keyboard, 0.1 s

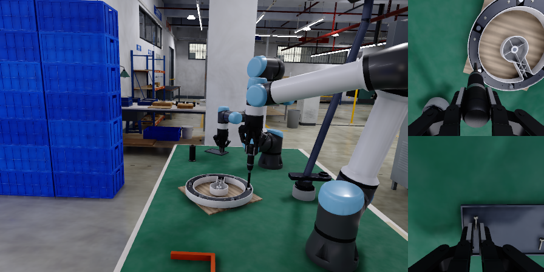R 141 506 1776, 1 100 2, -80 0 60, 8. L 213 305 1086, -1 100 2, -76 -1 65, 29. Camera 542, 1 23 97, 100 -3 0

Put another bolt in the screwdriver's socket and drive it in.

R> f2 s1 L> f2 x29
